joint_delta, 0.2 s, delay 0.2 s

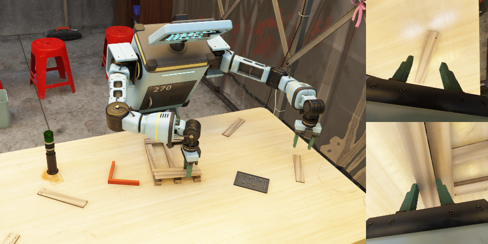R joints 109 25 -84 85 79 -90 162, 561 -113 55, 0 0 -100, -98 21 0, 38. L joints 112 48 -76 60 82 -93 -21, 623 449 102, 0 -1 -100, 54 84 0, 58. Torso joints 358. Base. Camera 1722 -780 1150, -74 40 -54, 42 90 9

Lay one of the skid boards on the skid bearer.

R486498499490498507493462 B500500500
